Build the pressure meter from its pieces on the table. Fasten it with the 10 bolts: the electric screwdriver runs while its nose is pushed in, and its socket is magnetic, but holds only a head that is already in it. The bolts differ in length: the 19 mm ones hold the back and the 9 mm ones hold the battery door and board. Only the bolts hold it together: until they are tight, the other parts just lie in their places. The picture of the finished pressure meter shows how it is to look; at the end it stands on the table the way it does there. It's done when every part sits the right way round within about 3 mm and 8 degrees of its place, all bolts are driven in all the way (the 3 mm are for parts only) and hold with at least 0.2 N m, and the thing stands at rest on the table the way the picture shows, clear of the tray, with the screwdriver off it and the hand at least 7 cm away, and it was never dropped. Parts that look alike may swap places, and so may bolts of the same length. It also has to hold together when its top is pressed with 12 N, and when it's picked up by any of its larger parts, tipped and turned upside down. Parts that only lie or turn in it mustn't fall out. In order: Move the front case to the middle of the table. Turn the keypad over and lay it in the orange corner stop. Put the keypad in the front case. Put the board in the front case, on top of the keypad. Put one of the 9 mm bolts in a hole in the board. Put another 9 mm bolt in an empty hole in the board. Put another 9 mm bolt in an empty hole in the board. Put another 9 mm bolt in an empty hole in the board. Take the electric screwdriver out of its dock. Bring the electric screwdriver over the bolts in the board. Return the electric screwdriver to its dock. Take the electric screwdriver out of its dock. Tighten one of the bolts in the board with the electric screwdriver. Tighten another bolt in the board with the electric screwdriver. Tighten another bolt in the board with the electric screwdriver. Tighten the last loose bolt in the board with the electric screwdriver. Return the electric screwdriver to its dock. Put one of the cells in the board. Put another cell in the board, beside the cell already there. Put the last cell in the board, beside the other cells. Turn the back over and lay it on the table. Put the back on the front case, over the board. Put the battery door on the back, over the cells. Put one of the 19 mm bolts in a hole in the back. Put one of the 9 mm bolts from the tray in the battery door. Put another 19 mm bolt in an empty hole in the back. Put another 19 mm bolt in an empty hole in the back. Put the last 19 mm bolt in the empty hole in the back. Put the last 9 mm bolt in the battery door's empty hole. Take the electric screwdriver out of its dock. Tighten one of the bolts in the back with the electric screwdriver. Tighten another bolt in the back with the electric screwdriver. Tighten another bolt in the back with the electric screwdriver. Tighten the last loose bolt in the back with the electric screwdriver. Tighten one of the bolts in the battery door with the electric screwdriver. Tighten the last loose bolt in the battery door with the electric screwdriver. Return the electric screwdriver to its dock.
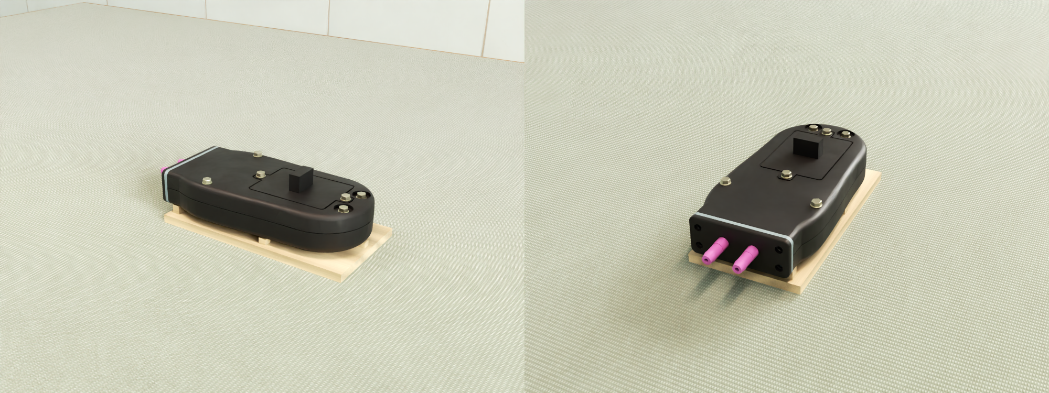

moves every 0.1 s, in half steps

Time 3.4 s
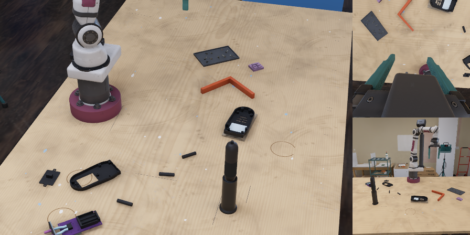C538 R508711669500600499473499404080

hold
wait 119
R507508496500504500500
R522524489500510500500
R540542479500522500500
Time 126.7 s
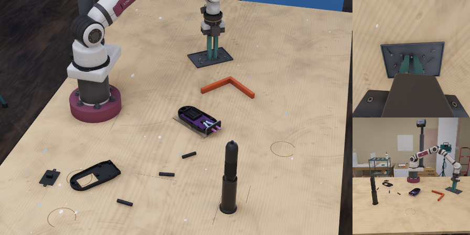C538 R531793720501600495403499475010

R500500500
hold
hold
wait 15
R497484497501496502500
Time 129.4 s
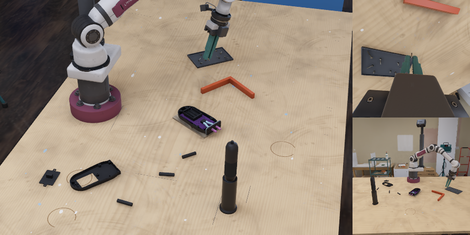C538 R524782702470595494426473439006

R477490438501460537500
R479490438501458535500
R481488439502458535500
R482488441502460535500
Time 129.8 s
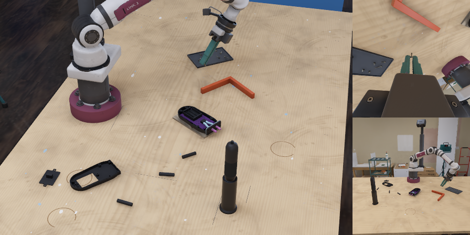C538 R520779689451586484456459420006

R482488443502460535500
R485490444502460533500
R485494446502460533500
R487496445502460535500
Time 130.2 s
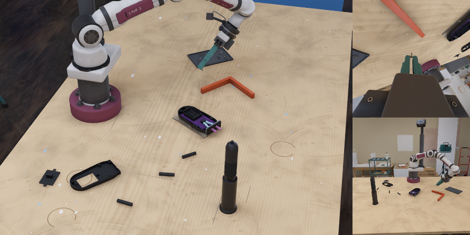C538 R517777677438573470490455411006

R489494443502458535500
R487494439502456535500
R486494435501454537500
R488494433502454539500
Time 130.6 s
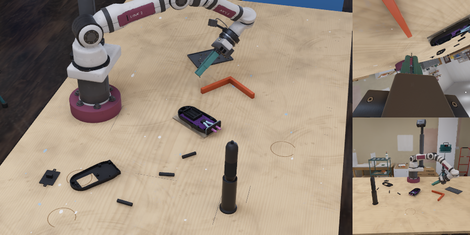C538 R515776665434557452528460413006

R487496431502452539500
R486496427504452539500
R487494424504452539500
R487494418504452539500
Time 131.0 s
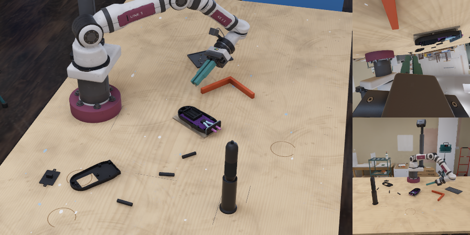C538 R512775650439541432564476427006

R484500415504452539500
R486512423502458535500
R492528440503464529500
R497536463502476518500
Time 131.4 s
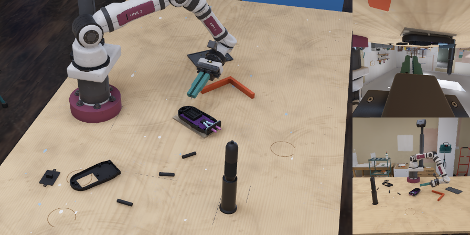C538 R509777634453529417586497450006

R502536485500488508500
R503526497501496502500
R502512499
hold
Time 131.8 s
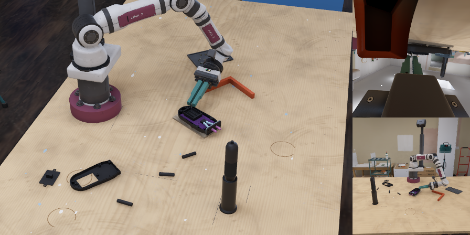C538 R510783632456528414589500454006

hold
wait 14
R503502501500498500500
R503504503
R503506501
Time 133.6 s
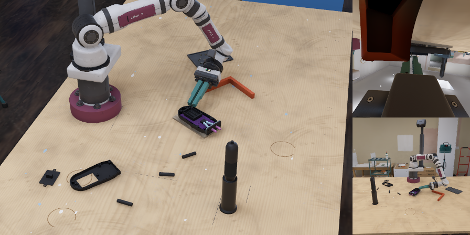C538 R510783633457528414589500455006

R500510500
R500510500
hold
hold
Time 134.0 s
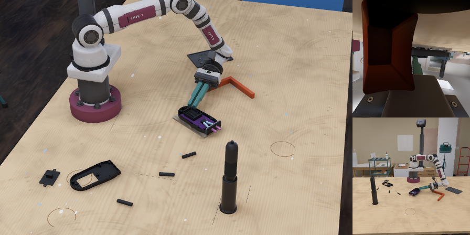C538 R510785633457528414589500455006

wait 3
R498500501
hold
R500500500
R501500497
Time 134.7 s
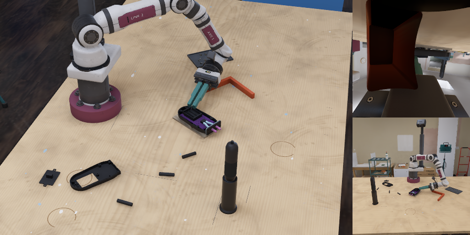C538 R510785633457528414589500455006

hold
R503500501
R501502502
hold
